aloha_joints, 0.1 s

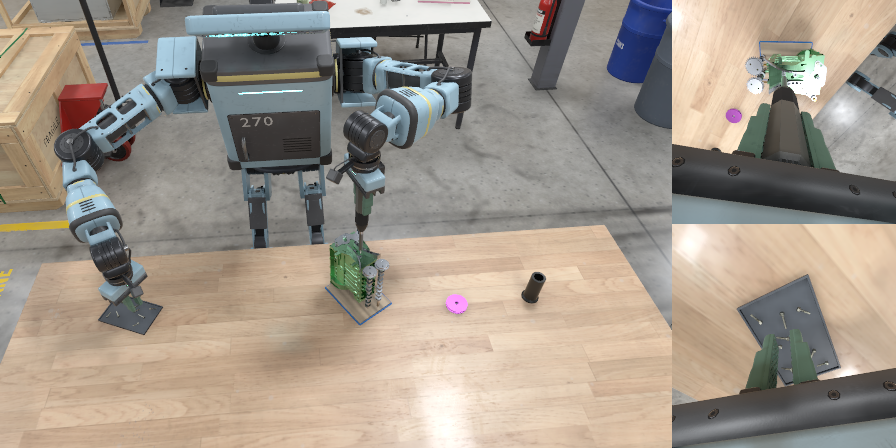R joints 85 55 -90 80 -100 71 -29, 506 -407 61, 0 0 -100, 82 -57 0, 15. L joints 127 40 -96 95 -75 95 -15, 494 209 371, 0 1 -100, -94 -34 0, 31. Torso joints 475. Base. Camera 1338 77 1191, -69 6 -72, 9 100 0
[2.209, 0.694, -1.678, 1.661, -1.303, 1.666, -0.255, 0.28, 1.486, 0.968, -1.563, 1.400, -1.742, 1.233, -0.508, 0.13, 0.475, 0.000, 0.000, 0.000]

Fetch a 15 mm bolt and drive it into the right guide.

[2.210, 0.693, -1.677, 1.660, -1.302, 1.667, -0.255, 0.00, 1.485, 0.969, -1.563, 1.402, -1.743, 1.232, -0.507, 0.13, 0.476, 0.000, 0.000, 0.000]
